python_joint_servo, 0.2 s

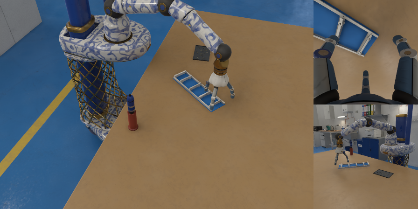R joints 14 67 -9 52 8 59 15, 666 -204 61, 4 -5 -100, 80 -59 6, 138, tips 0 -77 148, 67 39 148, -67 39 148. Torso joints 534. Base. Camera 741 -1283 1056, -24 67 -71, 94 33 -1
arm.servo_j([0.241, 1.169, -0.165, 0.904, 0.134, 1.022, 0.267])
arm.gripper.move(0.138)
arm.move_thumb(0.000, -0.077, 0.148)
arm.move_index(0.067, 0.039, 0.148)
arm.move_middle(-0.067, 0.039, 0.148)
torso.move(0.534)
base.move(0.000, 0.000, 0.000)

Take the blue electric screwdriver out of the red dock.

arm.gripper.move(0.142)
arm.move_thumb(0.000, -0.082, 0.147)
arm.move_index(0.071, 0.041, 0.147)
arm.move_middle(-0.071, 0.041, 0.147)
